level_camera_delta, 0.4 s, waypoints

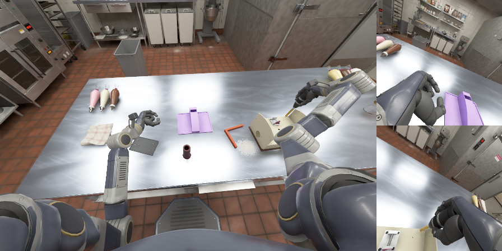R 601 467 504, 1 100 6, 26 -6 96, 27, tips 14 27 124, 24 68 125, 7 69 125, -10 43 56, -22 42 51. L -155 510 427, 75 50 43, 50 0 -87, 3, tips 17 -34 106, 18 -60 108, 6 -43 74, -10 -40 66, -22 -39 59. Base. Camera 674, 0 80 59, 100 0 0

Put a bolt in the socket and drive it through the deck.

R505501499500500500485t504530489i498485496m499486495r499500500l500500500 L500500500500500500499t500500500i500500500m500500501r500500500l500500500 B500500500
